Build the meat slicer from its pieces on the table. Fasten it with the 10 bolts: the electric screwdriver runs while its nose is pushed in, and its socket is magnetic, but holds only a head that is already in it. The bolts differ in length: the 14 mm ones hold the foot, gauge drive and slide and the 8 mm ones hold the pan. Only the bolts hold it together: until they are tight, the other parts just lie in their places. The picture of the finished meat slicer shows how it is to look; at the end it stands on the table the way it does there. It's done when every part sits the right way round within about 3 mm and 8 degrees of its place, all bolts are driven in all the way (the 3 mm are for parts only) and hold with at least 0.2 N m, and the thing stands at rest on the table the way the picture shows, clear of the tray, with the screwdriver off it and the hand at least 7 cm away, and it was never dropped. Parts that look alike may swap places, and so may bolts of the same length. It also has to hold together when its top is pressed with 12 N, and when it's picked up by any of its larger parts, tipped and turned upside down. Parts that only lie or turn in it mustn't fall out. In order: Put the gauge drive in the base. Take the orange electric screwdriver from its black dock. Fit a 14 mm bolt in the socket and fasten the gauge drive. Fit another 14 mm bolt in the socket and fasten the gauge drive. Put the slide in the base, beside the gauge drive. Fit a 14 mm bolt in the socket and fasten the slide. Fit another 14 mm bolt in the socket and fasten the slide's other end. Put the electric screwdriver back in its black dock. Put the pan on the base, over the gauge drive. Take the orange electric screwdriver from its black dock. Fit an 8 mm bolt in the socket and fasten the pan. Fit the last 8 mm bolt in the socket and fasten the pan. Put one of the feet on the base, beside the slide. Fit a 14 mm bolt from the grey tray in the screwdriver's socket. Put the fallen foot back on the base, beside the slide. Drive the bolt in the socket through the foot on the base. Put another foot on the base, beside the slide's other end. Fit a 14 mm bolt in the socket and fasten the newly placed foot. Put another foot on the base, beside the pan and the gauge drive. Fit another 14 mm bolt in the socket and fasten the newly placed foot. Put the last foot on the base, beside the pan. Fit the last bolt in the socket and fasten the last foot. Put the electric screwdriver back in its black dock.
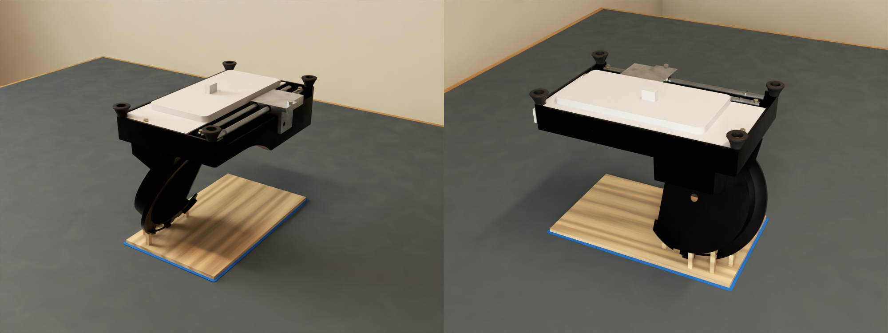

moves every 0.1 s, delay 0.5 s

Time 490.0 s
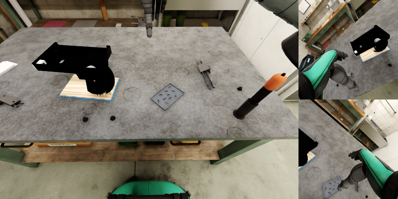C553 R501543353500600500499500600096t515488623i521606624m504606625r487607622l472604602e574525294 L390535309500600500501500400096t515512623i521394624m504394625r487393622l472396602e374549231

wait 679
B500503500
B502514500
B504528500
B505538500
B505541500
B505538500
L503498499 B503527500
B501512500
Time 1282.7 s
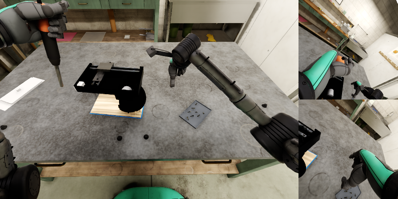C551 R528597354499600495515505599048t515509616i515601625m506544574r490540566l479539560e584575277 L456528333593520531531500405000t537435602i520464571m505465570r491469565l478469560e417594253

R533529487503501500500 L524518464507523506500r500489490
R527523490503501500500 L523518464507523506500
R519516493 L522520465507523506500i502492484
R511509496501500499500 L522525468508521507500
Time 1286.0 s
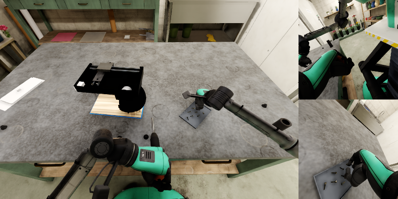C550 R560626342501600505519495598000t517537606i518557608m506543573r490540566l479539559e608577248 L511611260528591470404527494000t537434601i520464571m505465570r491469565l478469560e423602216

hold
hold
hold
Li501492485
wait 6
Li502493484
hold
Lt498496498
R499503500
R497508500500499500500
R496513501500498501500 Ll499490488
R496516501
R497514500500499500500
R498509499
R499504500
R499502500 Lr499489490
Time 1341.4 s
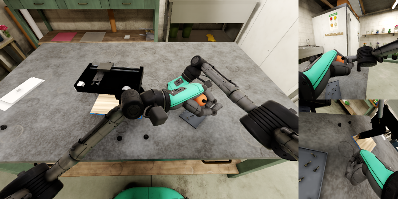C551 R534629353503600502406503467000t517541606i519552608m507544565r490542558l479541552e575570285 L544569296578559477442553439000t536435602i520464571m506465570r490469565l478468560e428597255

R481455495494514507500 L493452505494496496500e498478530
R479453495493514507500 L492455505495496496500e497478527
R479453496493515508500 L489459507495496495500m500490485e498481521
R477456497494515508500 L483468512494497495500
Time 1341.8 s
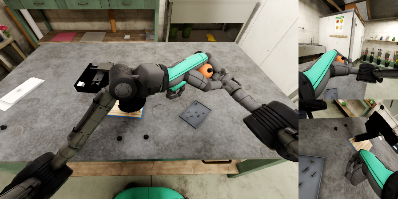C550 R532621352500600499404500473000t517541606i519552608m507544565r490542558l479541552e577570284 L541548297583550476449551430000t536435602i520464571m505465570r490469565l478468560e433595261

R474460499494515508500 L475479519494497496500
R469468504494514508500 L467489526494496496500
R464477510494514508500e487497507 L462496529494496495500r499490489
R459486515493515507500 L461499530494496495500m501490485
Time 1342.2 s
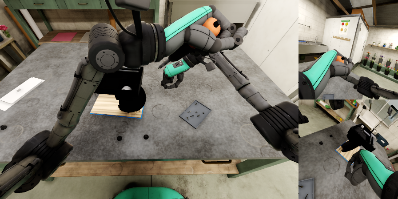C551 R523601350490599491401489493000t517541606i519552608m507544565r490542558l479541552e581569283 L538527300588541476457547423000t536435602i520464571m505465570r492469565l478468560e433586273

R456491517494515507500 L462500531494496496500
R455493518494515508500 L462500530494497496500
R455493519494515508500 L462499530494497496500
R454493518495515508500 L462499531494496496500
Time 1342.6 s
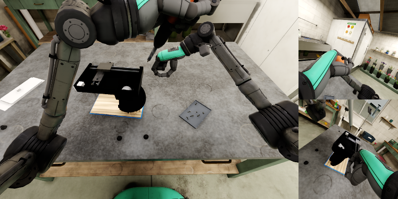C551 R511585351475596486404478516000t517541606i519552608m507544565r490542558l479541552e580568284 L527519309592532477465542416000t536435602i520464571m505465570r492469565l478468560e429583276

R453492517495516507500 L462500531494496496500
R454492516495516507500 L461501530494496496500
R454492516495515508500 L461501529494496496500
R455493516495515507500 L461502529494496496500i503492485
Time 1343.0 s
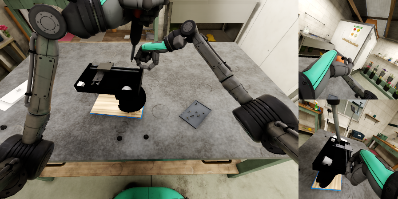C551 R491581359462591483413471540000t517541606i519552608m507544565r490542558l479541552e570567288 L510519323595523480472536411000t536435602i520464571m506465570r491469565l478469560e422584271

R457494516495514507500e475485505 L462502530494496496500
R466496513496511505500e484483506 L462501530494497495500
R478497509498508503500 L462500530494497495500t498494497
R489499504500505502500e496494501 L463500530493496496500
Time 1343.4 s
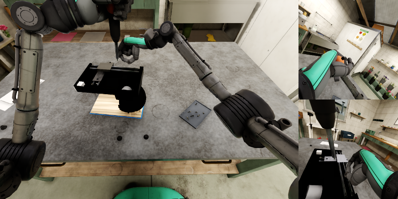C551 R471577366448584486428466560000t517541606i519552608m507544565r490542558l479541552e557566290 L493519337598514483480528406000t536435602i520464571m506465570r491469565l478469560e418584270

L463498529493496496500r499489490
L463499528494496496500i502492485
L464502527494496497500m500490485l500490488
L470505522495496497500
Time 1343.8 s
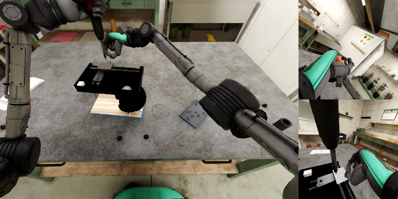C551 R454574372439579489443466574000t517541606i519552608m507544565r490542558l479541552e547559292 L477520350599504487487520403000t536435602i520464571m506465570r491469565l478469560e416581270

L479508516497497498500
L489512509
L496513503499499500500
L500512500
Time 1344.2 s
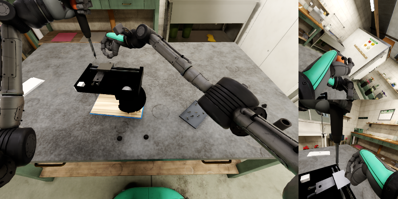C550 R452574373438578491445465576000t517541606i519552608m507544565r490542558l479541552e545558293 L460520364600496493493511401000t537435602i520464571m506465570r491469565l478469560e414577274

R500499500 L500508499
L500504499500500501500
Ll500489489
hold
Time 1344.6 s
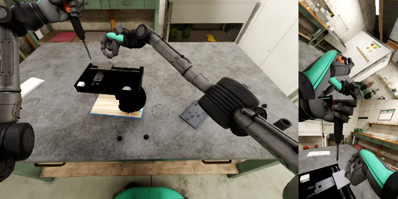C551 R452574373438578491445465576000t517541606i519552608m507544565r490542558l479541552e546558293 L452525370600493496496507400000t537435602i520464571m506465570r491469565l478469560e414574276

hold
hold
hold
Li501492485m499490485r500489490
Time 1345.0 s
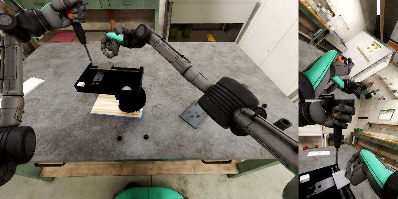C551 R452574374438578491445465576000t517541606i519552608m507544565r490542558l479541552e545558293 L452528370600492496497506400000t537435602i520464571m506465570r491469565l478469560e414576274

hold
hold
Lt497495497
hold
hold
Lm500490485l499490489
hold
Li502492485
Lm501490485
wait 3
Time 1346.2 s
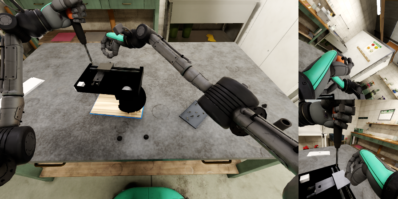C550 R452574374438578491445465576000t517541606i519552608m507544565r490542558l479541552e545558293 L452528370600492496497506400000t536434602i519464571m506465570r491469565l478468560e414576274

hold
hold
Li503492485
Lt498496497l500490488
hold
Lr499490490
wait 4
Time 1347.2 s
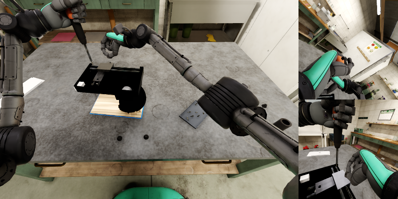C550 R452574374438578491445465576000t517541606i519552608m507544565r490542558l479541552e545558293 L452528370600492496497506400000t536435602i520464571m506465570r491469565l478468560e414576274

hold
hold
Lr500490490
hold
Li502492485m500490485
hold
hold
Lt498496498
Lr501490490
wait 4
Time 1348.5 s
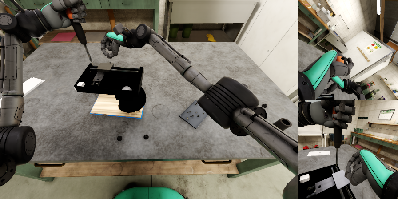C550 R452574374438578491445465576000t517541606i519552608m507544565r490542558l479541552e545558293 L452528370600492496497506400000t536435602i520464571m506465570r492469565l478468560e414576274

Lt498495498
Lr499490490
hold
Li501492485
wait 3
Ll499490489
hold
hold
L500502499
L500503498i502492486m500490485
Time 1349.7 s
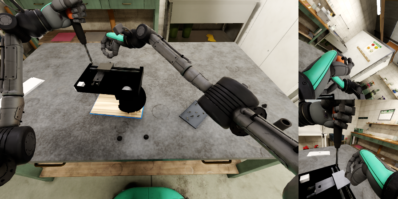C550 R452574374438578491445465576000t517541606i519552608m507544565r490542558l479541552e545558293 L452528370600492496497506400000t536435602i519464571m505465570r491469565l478468560e414576274

L500502498r499490490
hold
Lt497495496
Ll500490488
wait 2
Li502493485
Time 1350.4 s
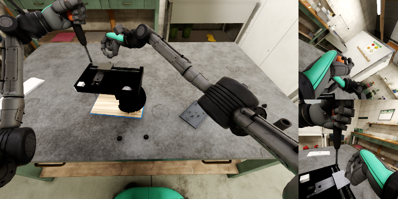C550 R452574374438578491445465576000t517541606i519552608m507544565r490542558l479541552e545558293 L452529370600492496497506400000t536435602i520464571m505465570r491469565l478468560e414577274

Lt498496498
hold
hold
Lt498496498
hold
hold
Lt498496498
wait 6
Li503493485
hold
hold
hold
hold
Li502493485
hold
hold
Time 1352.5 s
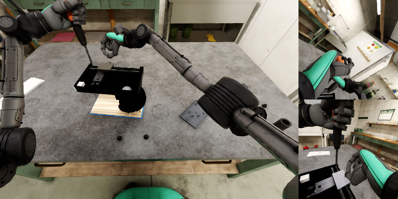C550 R452574374438578491445465576000t517541606i519552608m507544565r490542558l479541552e545558293 L452529370600492496497506400000t536435602i520464571m505465570r491469565l478468560e414577274

L500500500
L500501500
L500501499
L501501499
L501501499
hold
Lt498495498
